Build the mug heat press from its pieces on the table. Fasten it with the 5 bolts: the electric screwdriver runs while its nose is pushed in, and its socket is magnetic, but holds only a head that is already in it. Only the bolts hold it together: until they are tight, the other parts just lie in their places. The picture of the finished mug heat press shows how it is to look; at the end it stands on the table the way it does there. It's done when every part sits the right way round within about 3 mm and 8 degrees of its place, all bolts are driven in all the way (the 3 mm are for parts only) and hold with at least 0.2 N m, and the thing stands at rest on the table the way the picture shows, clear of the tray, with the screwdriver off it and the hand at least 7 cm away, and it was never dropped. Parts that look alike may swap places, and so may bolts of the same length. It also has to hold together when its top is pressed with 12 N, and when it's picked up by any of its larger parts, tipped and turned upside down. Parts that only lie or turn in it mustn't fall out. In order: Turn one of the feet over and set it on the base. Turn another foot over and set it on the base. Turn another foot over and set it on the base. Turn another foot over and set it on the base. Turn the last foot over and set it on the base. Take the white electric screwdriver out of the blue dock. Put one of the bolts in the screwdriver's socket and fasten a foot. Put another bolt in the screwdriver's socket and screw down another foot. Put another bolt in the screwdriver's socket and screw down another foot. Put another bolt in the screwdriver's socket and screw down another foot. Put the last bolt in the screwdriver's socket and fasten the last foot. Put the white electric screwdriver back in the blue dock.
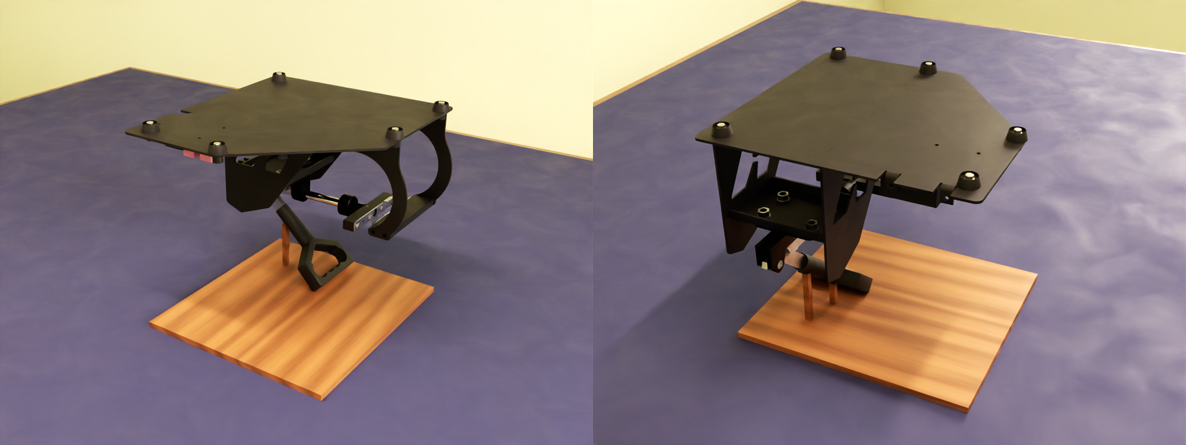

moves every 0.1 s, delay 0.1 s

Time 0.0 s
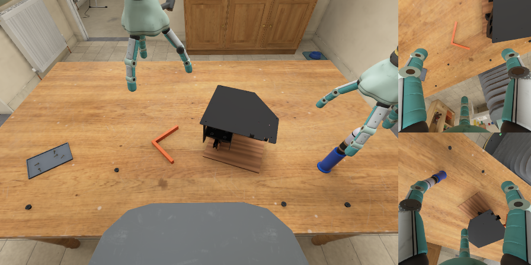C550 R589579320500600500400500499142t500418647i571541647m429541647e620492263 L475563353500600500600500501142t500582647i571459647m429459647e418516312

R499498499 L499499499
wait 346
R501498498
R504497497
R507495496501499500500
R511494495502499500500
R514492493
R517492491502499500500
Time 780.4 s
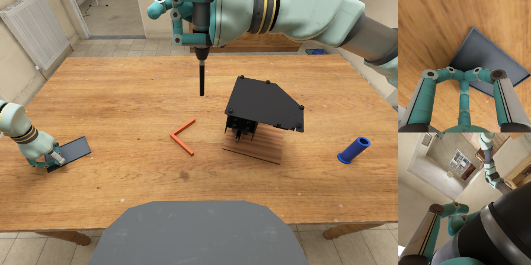C551 R481526329400501500501516401002t500500636i496497582m514484579e604548310 L371648336500600500485500599000t500506634i507496634m494496633e363555274

Ri512521440m466518439
Ri513521441m463519442
Ri512521440m466518439 Lm505504496
Ri513521441m465518442 L501499498t500494496i493505494m506504495
Ri512521440m464518441 Lt500495496i494504495m505504496
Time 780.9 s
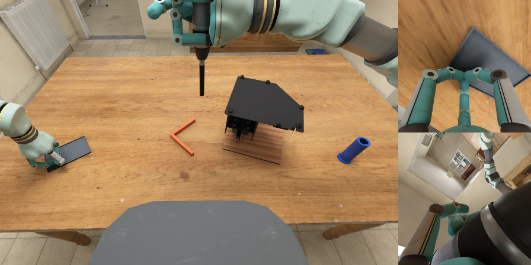C551 R481526329400501500501516401002t500500636i496497582m514484579e604548310 L371648336500600500485500599000t500506634i507496634m494496633e363555274

Ri513521441m465518442 L501499499t500494496i493505495m506504496
Ri512521440m466518439 L501499501t500495496i493504495m505504496
Ri513521441m465518442 L501499504
Ri512521440m465519441 L501499507i494504495
Ri513521441m465518442 L501498509
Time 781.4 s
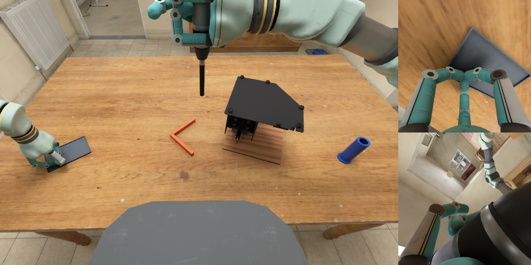C551 R481526329400501500500516401002t500500636i496497582m514484579e604548310 L371649337500600500485500599000t500507633i507496634m494496633e363555275

Ri512521440m464518441 L501498511m505503496
Ri513521441m465518442 L501498511t500495497
Ri512521440m466518439 L501497512
Ri513521441m465518442 L502497511
Ri512521440m465519441 L501497509i493504495m505504496
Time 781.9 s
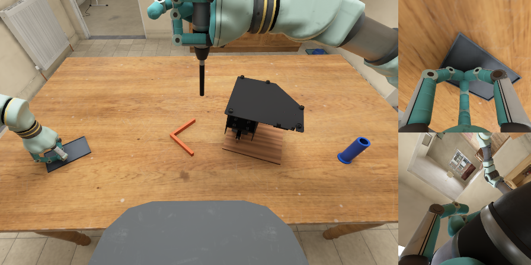C551 R481526329400501500501516401002t500500636i496497582m514484579e604548310 L371648342500600500485500599000t500506633i507496633m494496633e366556279

Ri513521441m465518442 L501498506t500494496i493505495m506504496
Ri512521440m466518439 L501499504
Ri513521441m463518441 L501498502t500496497i494504496m504503497
Ri512521440m466518439 L500497500t500500498i498501497m500501498
Ri513521441m465518442 L500494499t500504499i502499499m497499500
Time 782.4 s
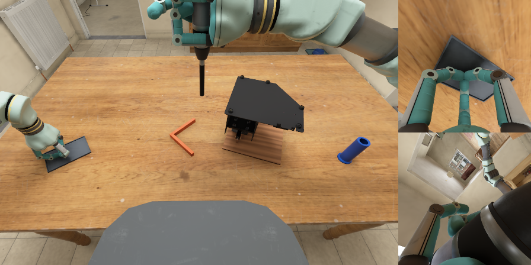C551 R481526329400501500501516401002t500500636i496497582m514484579e604548310 L371648344500600500485500599000t500507633i507496634m494496633e367556281

Ri512521440m465519442 L500492499t500505499i503499499m496498500
Ri513521441m465518442 L501492499
Ri512521440m466518439
Ri513521441m463518441
Ri512521440m466518439
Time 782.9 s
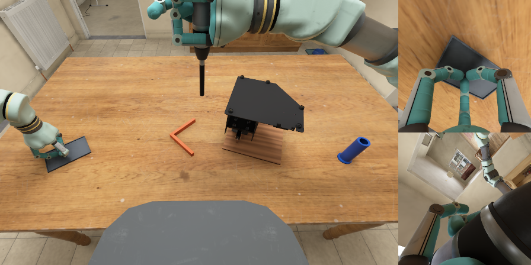C551 R481526329400501500501516401002t500500636i496497582m514484579e604548310 L371647344500600500485500599007t500512632i510495632m490494633e367556281

Ri513521441m465518442
Ri512521440m465519442
Ri513521441m465518442
Ri512521440m466518439
Ri513521441m463519442
Ri512521440m466518439
Ri513521441m465518442
Ri512521440m464518441
Ri513521441m465518442
Ri512521440m466518439
Ri513521441m463519442
Ri512521440m466518439
Ri513521441m465518442
Ri512521440m464518441 L501497499
Ri513521441m465518442 L501495499
Ri512521440m466518439 L501491499t500501500i501499500m499500500
Ri513521441m465518442 L501486498500501500500
Ri512521440m465519441 L504479496500507500500t500501500i502499500m499499500
Ri513521441m465518442 L510472494500518500500t500501500i501499500m499499500
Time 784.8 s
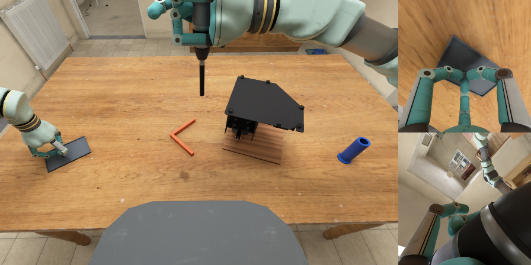C551 R481526329400501500501516401002t500500636i496497582m514484579e604548310 L371644344500600500485500599009t500513632i511494632m489494633e367555280

Ri512521440m466518439 L516465492500529500500t500502500i502499500m498499500
Ri513521441m463518441 L520461491500539500500
Ri512521440m466518439 L520466491500539500500
Ri513521441m465518442 L516480493500531500500
Ri512521440m465519442 L511492495500519500500
